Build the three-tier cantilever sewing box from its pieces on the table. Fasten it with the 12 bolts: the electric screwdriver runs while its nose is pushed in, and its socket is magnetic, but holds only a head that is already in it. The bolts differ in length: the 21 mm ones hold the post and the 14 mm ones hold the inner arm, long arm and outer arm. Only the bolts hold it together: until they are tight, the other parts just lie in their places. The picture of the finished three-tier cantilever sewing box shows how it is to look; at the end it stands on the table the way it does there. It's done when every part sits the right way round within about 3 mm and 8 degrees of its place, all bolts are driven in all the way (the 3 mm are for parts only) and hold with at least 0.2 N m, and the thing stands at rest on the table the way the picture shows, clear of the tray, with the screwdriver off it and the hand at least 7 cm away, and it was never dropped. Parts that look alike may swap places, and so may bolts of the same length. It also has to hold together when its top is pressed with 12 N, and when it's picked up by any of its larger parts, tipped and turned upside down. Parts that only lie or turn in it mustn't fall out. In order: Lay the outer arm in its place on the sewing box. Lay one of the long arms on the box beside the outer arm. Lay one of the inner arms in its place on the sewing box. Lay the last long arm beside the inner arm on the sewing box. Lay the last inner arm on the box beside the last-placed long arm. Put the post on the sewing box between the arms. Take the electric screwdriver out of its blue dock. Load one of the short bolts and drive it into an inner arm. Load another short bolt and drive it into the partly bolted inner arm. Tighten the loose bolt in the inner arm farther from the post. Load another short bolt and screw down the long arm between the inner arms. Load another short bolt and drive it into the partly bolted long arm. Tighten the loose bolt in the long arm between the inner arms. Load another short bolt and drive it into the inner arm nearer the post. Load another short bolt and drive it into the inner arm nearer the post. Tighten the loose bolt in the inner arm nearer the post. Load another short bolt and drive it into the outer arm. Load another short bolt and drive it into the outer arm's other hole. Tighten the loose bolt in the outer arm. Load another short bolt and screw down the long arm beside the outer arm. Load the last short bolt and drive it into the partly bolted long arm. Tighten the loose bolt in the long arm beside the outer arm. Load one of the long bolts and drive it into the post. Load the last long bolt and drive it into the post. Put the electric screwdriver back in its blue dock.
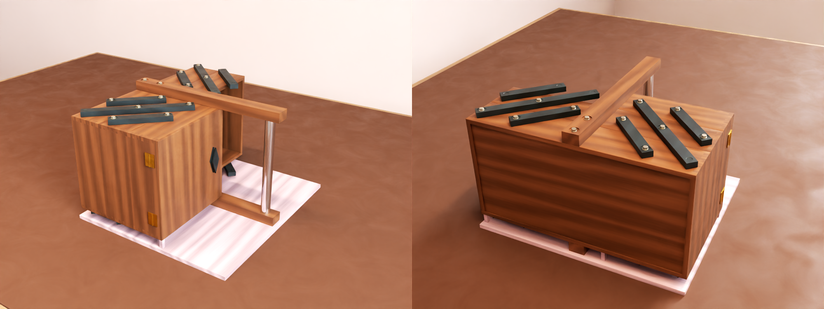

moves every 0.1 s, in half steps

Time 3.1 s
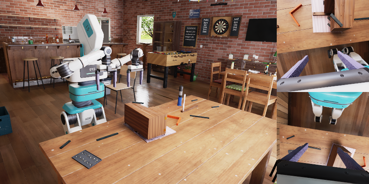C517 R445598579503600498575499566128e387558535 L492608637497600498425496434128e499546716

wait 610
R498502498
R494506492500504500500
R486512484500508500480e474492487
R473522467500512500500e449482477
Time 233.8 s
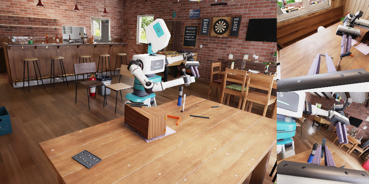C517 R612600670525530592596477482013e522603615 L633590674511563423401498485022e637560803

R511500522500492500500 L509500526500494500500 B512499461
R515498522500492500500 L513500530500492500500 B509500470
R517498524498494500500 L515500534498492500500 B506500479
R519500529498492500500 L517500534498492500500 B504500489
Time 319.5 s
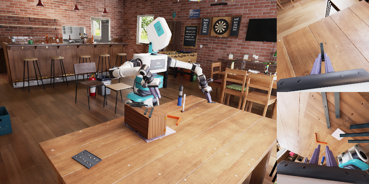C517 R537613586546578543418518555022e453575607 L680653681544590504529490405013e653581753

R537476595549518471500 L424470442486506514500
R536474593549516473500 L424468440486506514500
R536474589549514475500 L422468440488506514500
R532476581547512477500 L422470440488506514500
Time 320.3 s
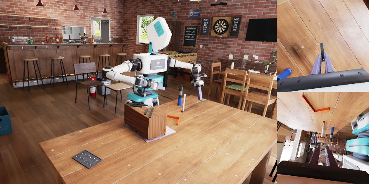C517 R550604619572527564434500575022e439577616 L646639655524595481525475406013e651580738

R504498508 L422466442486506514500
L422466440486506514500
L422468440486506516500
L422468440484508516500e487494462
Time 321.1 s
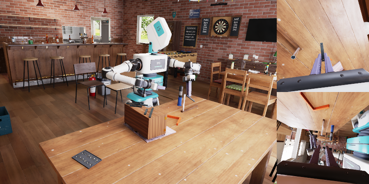C517 R550604620573524564434499575022e439578616 L612624629502592460523461411013e644578720

L422462442484506514500
L421462444484506514500
L424464442484506514500
L424464442486506516500
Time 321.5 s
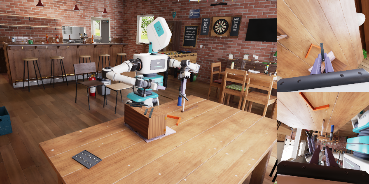C517 R550604620573524564434499575022e439578616 L594616616491586450523453415013e639577710

L421466444486506516500
L425468448486506514500
L435472452486506512500
L451478463490504508500
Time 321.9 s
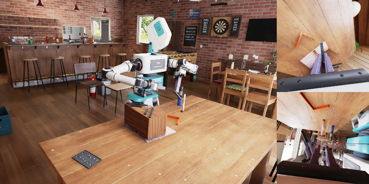C517 R550604620573524564434499575022e439578616 L578609604480579443525447419013e631577702

L469486475494502506500
L482490486496502504500
hold
L500500500498500500500
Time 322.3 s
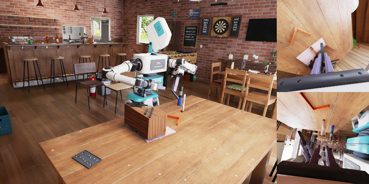C517 R550604620573524564434499575022e439578616 L574607600477577440525446420013e629577700

hold
hold
hold
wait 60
R500500500498500498500
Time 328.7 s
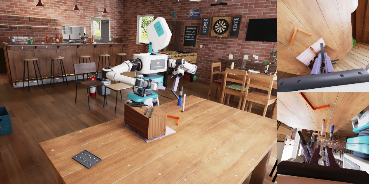C517 R550604620573524564434499575022e439578616 L574607601477577440525445420013e629577700

R502500502494498496500 L502502502502496504500
R504500504488494494504 L504504506506490510500
R506500506476490487500 L506506514512480518500
R506500508466488481500 L509506522515472524500
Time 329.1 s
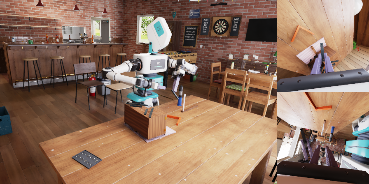C517 R551604621572527565431510572022e440578615 L575608602476578442536451420013e630578701

R508500512459484479500 L511508526519466531500
R510500514453482477500 L513510530521462533500e512526516
R512500512451480475500 L511510532523458533500
R512500512451478475503 L511510532525458533500
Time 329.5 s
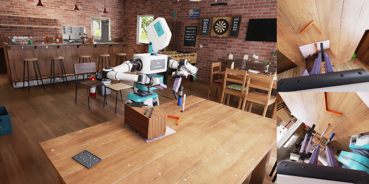C517 R553605623569536563428545553026e440578615 L578611610473580446567475430013e632583704

R512500514453476475500 L511508532525458533500
R512502514453474475500 L513512532525458533500
R512502512453472477500e512496492 L513512530527458533500
R512500512455472477500 L511510530527458531500
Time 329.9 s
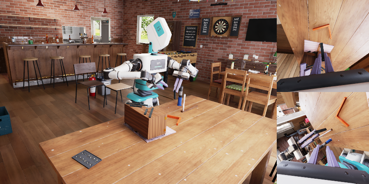C517 R556606625564546561432571517029e443578613 L581615618469582453588506453013e635587708

R512502514455472477500 L511510530529456529500e508518514
R510502512455472477500e514506490 L511514530529456529500
R510498510455470479500 L513510530529458527500
R510496512457468479503 L513506532529458527500
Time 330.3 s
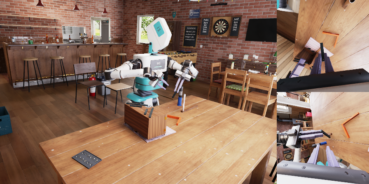C517 R559606627560556557446581476029e446579611 L583617627465585460594533488013e637590712

R512500514459466479500 L511508532531456527500
R512500512457464479500 L511510530531456525500
R512500512457464479500 L511510532531458523500
R510500514458464481500 L511510534533458523500
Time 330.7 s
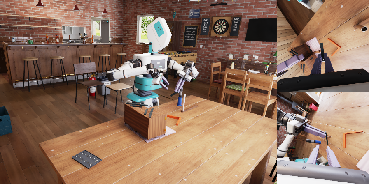C517 R562605629555565552471573439032e451580608 L584619636461586468583548528013e639593716

R510500514460462483500 L511510532533456523500
R510498512460462483500 L513510532535456521500
R512498512460460483500 L513510532535456521500
R510500514460458483503 L511510530535456521500
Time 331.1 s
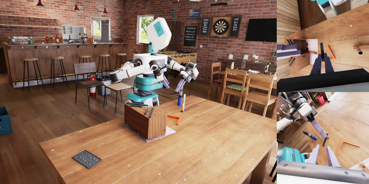C517 R564605632549574546502552415032e458581606 L585621644456586476559548565013e641595720

R510500514462458483500 L511510530536458519500
R510500512464458485500e532494489 L513508530536458517500
R510500510464456485500 L513508532538458517500
R510500512464454485500 L511508532538458515500
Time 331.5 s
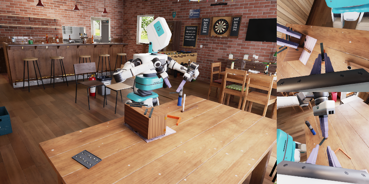C517 R567604634545580540536525410035e465580603 L586621651450585484527533590013e642595725

R510500510466454487500 L511510532538456513500
R510498510466454489500 L509508532538458513500
R510498512466454489500 L511508528534464513500
R510498512468452489500 L507506522528470509500
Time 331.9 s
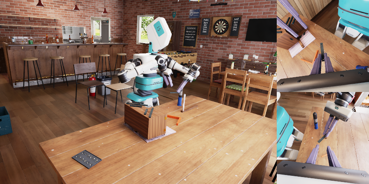C517 R570603637539586533567498426035e474580601 L587622657445583491495508600013e644596729

R510498512470450489500 L506504516520478507500
R510498512470450491500 L502502510512488504500
R510500512470450491500 L502502504506496502500
R510500512472450491500 L500500500502498500500
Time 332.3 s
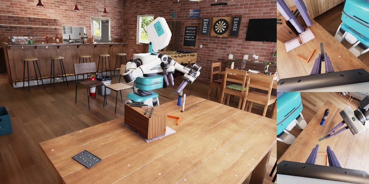C517 R573603641535590527589478459035e484579600 L587622659444582493484497599013e645596731

R510498512474448493500
R510498512474448493500 L500500500
R510498512474448495500
R510498512474446495500
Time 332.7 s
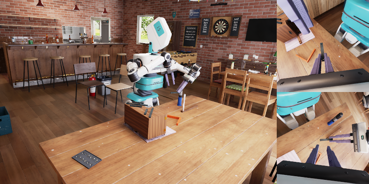C517 R575602645529593521595470501035e493577600 L587622659444582493483497599013e645596731

R510500512476446497500
R510500512478448497500e536478505
R510498510480450497500e526464503 Le498506498
R508500508482452500500
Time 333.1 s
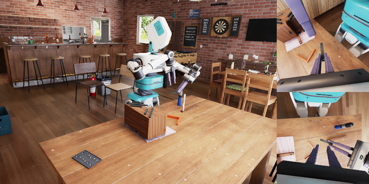C517 R576602648524596516585471544035e501571601 L587622659444582493483497599013e645596731

R508500508484454500500e524472505
R508496508486454500500e518460504 Le500498500
R506498510486458500500
R508500508488460502500
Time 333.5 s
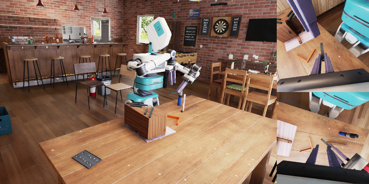C517 R577602650519597512565478573035e506565603 L587623659444582493483497599013e644597731

R508496506490462502500e520470509
R506498508490464502500
R506498508490466502500e520480509
R508500506492466502500
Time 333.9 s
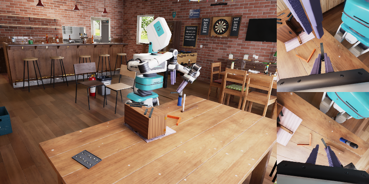C517 R578602652515599509543486589035e511560605 L587622659444582493483497599013e644597731

R506500504492468502500e514480508
R504500504492470502500e510470508
R504498506494470504500
R504498508494470504500
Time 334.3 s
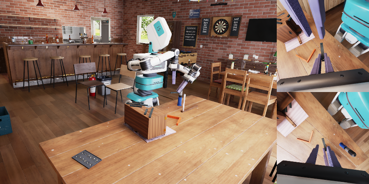C517 R579602654511599506520492598035e515556606 L587622659444582493483497599013e644596731

R504502506494472504500e514482510
R506502504494472502500e508472510
R506502504496472502500
R504506506496474504500
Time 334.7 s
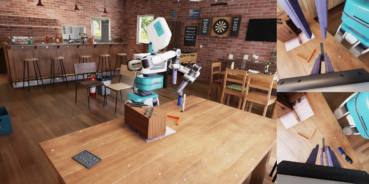C517 R580602655507600504498496600035e517552609 L587622659444582493483497599013e644597731

R504516506496474504500
R504526504496476504500
R504536502496484502500
R502538500
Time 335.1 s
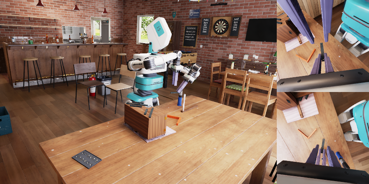C517 R580608656504600502482499598035e521555610 L587622659444582493483497599013e644597731

R500530500
R500520500500500500500
hold
hold
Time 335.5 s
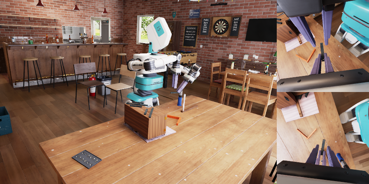C517 R580613656504600501481499598035e521557609 L587622659444582493483497599013e644597731

hold
hold
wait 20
R498504500
R498510500
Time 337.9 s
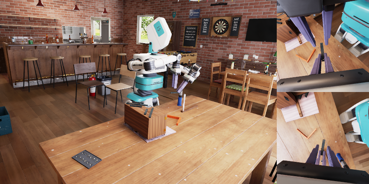C517 R580613656504600501481499598035e521558609 L587622659444582493483497599013e644597731

R498520500
R498530502
R496538502502500502500
R496540502
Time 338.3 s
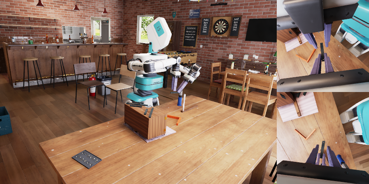C517 R579620656503600502481498598035e521561608 L587622659444582493483497599013e644597731

R498534502
R500526500
R500516500500502500491
R500508500
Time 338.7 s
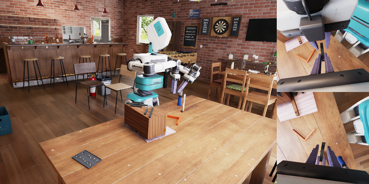C517 R579625656503600502482498598035e520564608 L587622659444582493483497599013e644597731

R500504500500500500473
hold
hold
hold
R500500500500500500493
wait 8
Re502530500
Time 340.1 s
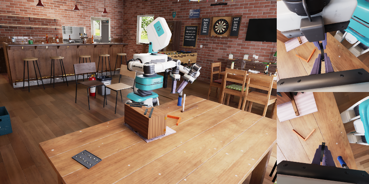C517 R579625656503600502482498598013e520564608 L587622659444582493483497599013e644597731

Le500500500
Re502510500
hold
hold
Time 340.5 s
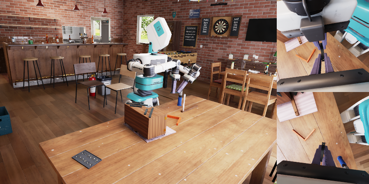C517 R579625656503600502482498598013e521568608 L587622659444582493483497599013e644597731

hold
hold
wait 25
L500500500500500500514
L500500500500500500510
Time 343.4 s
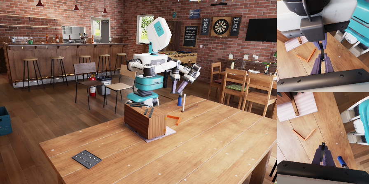C517 R579625656503600502482498598013e521568608 L587622659444582493483497599013e644597731

hold
hold
L500500500500500500509
hold
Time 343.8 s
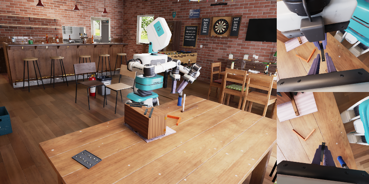C517 R579625656503600502482498598013e521568608 L587622659444582493483497599023e644597731

hold
hold
hold
hold
L502498500
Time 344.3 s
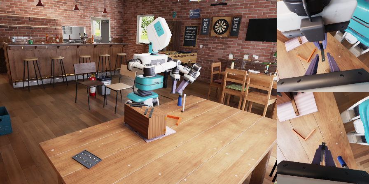C517 R579625656503600502482498598013e521568608 L587622659444582493483497599036e644597731

L506490500
L514480502
L524466507
R498500496500502500500 L534456509500500498503
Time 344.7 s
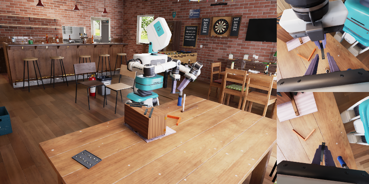C517 R579625656503600502482498598013e521568608 L591617660444582493483497599036e645594731

R492500484500510500500 L544460515504496494500
R485498468500518500500 L551476521508490490510
R477496451500526500500 L557504532512484482500e521462533
R470496437500534500500 L563528542517480474505
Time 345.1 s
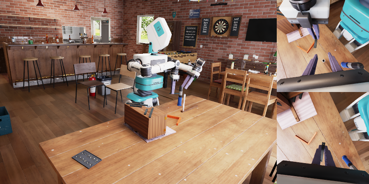C517 R576625648504600502498498600013e515568605 L603614666453588494474492596049e649587735

R466496423500542500500 L563548548517476470500
R464496417498544500500 L563560550517474470500
R462496415498546502500 L561568548517472470500
R460494415498546502500 L559570546515474470500
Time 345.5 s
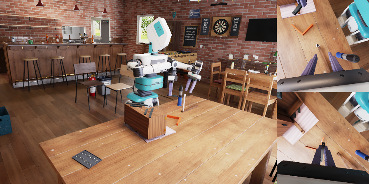C517 R568624630504600500531498595013e500568601 L615628675475597499453489588049e652586745

R462494415500546500500 L555576541511476472500
R464496417500544500500 L551578539509476472500
R464498419498544502500 L543574535509480476500
R464498417498546502500 L535568529506484482500
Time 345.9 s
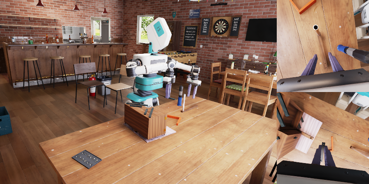C517 R561623611503600499561499579013e488569600 L626645683493600503438494578049e652589753

R462496417498546500500 L525564521504488488500
R462494419498544500500 L516560512502494492500
R464494419498544500500e468490503 L506550506
R466494417500546500500 L502540500e498508504
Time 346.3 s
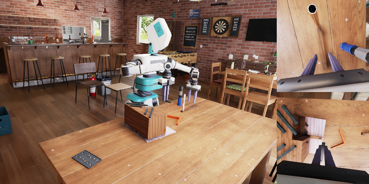C517 R554622592503600498585499553013e479568600 L628658685498600504434496575049e651594756

R466494419500546500500 L500528500
R466496421498544500500 L500516500
R464500419498544500500 L498510502
R464496417498546500500
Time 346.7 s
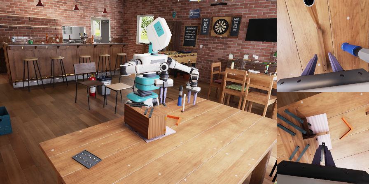C517 R546621574502600497598499521013e475566600 L628661685498600504434496575049e650594757

R464496421498546500500
R464498423498544502500
R468506429498540502500
R474514441498532500500
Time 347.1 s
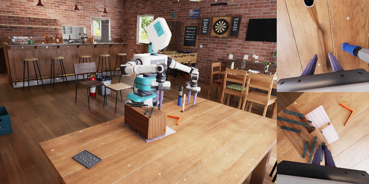C517 R539621557500600497599499489013e477566600 L628661685498600504434496575049e650594757

R479518459498522500500
R487520476498516500500
R494518488
R498514496
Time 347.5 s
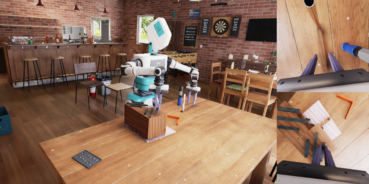C517 R537625552500600496598499480013e477567600 L628661685498600504434496575049e650594757

hold
hold
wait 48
R500502500
R500506500
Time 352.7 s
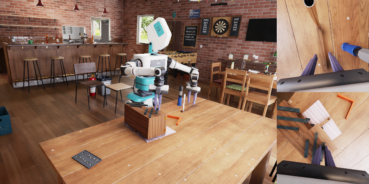C517 R537626552500600496598499480013e477568600 L628661685498600504434496575049e650594757

R500512500
R500516500
R500514500
R500512500
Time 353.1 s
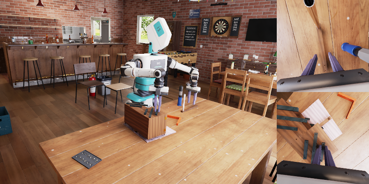C517 R537629552500600496598499480013e477569600 L628661685498600504434496575049e650594757

R500508500
R500506500
hold
R500506500
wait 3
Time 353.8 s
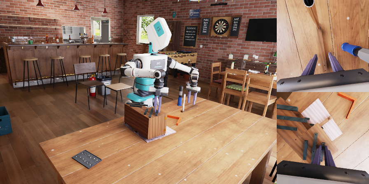C517 R537630552500600496598499480013e477569600 L628661685498600504434496575049e650594757

Re502514500
hold
hold
hold
